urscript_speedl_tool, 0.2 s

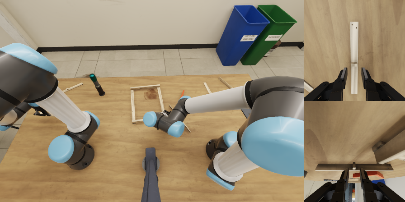R 151 799 364, 58 74 34, -52 0 86, 26. L -699 784 413, 1 100 0, -12 0 -99, 34. Camera 850, 0 85 53, 100 0 0

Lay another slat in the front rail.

speedl(in_tool([0.002, -0.004, 0.058, 0.00, 0.00, 0.00]), a=5) # right
rq_move(177) # right
speedl(in_tool([0.003, -0.001, 0.052, 0.00, 0.00, 0.00]), a=5) # left
rq_move(154) # left
